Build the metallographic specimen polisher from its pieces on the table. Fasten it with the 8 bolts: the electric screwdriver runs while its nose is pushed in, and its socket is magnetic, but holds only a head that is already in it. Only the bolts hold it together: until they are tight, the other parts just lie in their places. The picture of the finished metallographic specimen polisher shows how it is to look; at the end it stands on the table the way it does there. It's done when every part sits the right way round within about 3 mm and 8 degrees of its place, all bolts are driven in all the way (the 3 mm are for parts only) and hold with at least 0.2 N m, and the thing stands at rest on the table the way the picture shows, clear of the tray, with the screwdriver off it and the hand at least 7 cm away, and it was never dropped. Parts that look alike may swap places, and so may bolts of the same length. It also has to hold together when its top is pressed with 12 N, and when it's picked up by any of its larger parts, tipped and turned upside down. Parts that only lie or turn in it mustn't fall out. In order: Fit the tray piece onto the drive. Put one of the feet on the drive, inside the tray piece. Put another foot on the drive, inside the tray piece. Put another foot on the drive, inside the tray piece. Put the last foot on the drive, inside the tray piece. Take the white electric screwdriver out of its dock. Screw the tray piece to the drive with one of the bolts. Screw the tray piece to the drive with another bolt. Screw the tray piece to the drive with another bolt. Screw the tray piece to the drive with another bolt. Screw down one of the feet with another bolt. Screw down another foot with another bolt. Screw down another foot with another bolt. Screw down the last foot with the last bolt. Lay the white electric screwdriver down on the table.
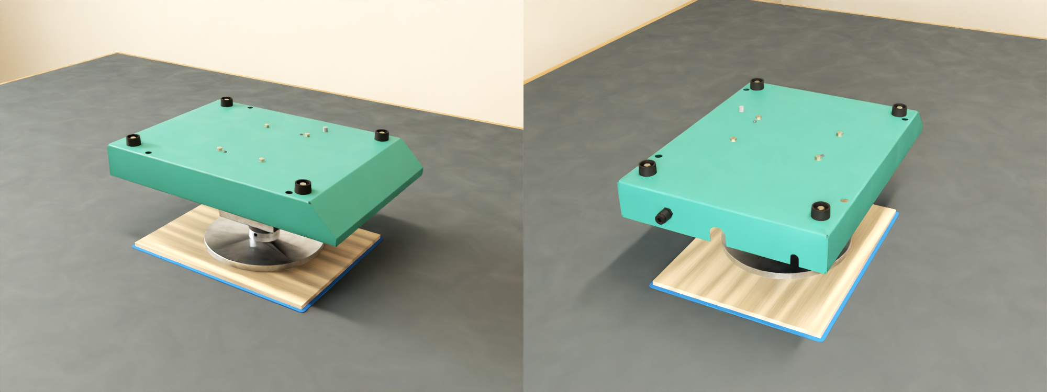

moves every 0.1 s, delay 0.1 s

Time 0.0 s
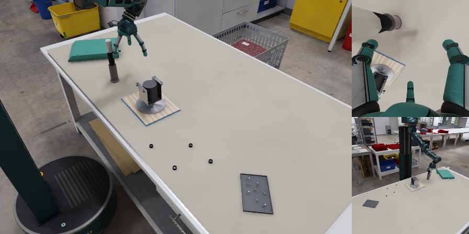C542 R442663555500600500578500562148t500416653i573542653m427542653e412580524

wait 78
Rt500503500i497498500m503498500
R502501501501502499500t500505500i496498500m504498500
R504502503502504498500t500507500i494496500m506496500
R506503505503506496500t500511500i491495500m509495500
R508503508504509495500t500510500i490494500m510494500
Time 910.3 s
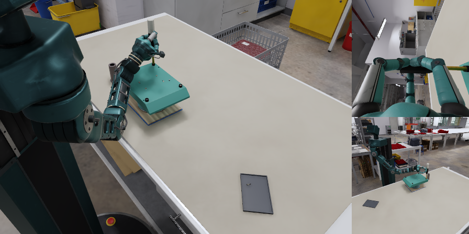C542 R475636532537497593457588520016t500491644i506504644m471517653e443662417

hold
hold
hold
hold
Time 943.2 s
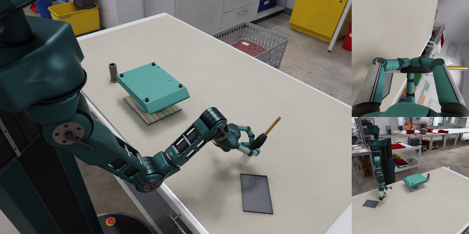C542 R568680415585549518552422466016t500491644i506504644m471517653e477674376

R494497504517505506500
R493498504517505506500
R493499503517504506500
R493499503517504506500
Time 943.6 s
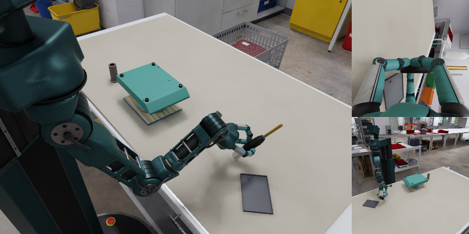C542 R565679417582552524555439443016t500491644i506504644m471517653e476675373

R493499503517505506500
R492499504517505507500
R493499504516505507500
R493499503516505507500
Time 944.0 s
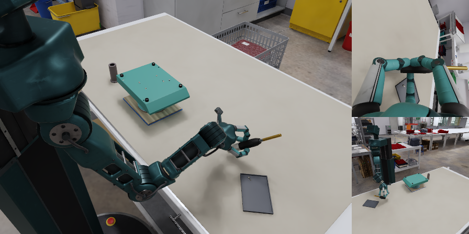C542 R562679419579553532556462426016t500491644i506504644m471517653e473677370

R492499503517505507500
R492499503517505507500
R491499503516504507500
R492498503516504507500
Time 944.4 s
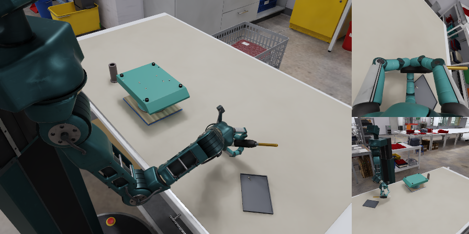C542 R559679421575553539552488416016t500491644i506504644m471517653e469679367

R492499502517505507500
R492499502517505507500
R492499502516505508500
R492498502516505508500
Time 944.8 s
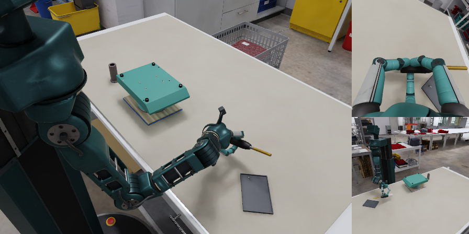C542 R555679422572551547546515412016t500491644i506504644m471517653e464681365

R492498502516505508500
R492498502516505508500
R492498502516504508500
R492498502516504508500
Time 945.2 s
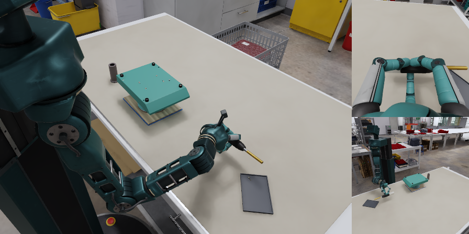C542 R552678423570548553535542416016t500491644i506504644m471517653e458682363

R493498501516505508500
R493500501515505508500
R494503501513504507500
R496506500510503505500
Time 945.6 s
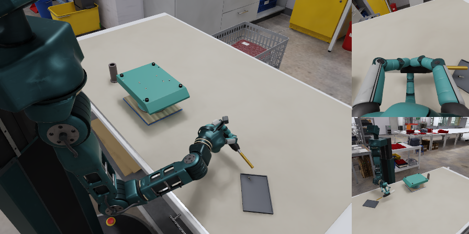C542 R549678424568543559523564427016t500491644i506504644m471517653e452683362

R497507499507502503500
R498507499504501502500
R499506500
R500504500
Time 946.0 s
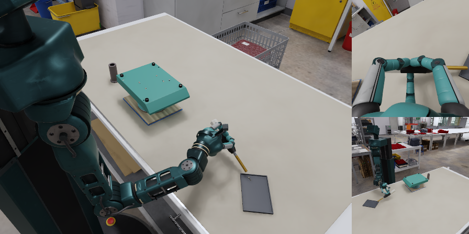C542 R547681424567540562517573434016t500491644i506504644m471517653e449684361

R500502500500500500500
hold
hold
hold
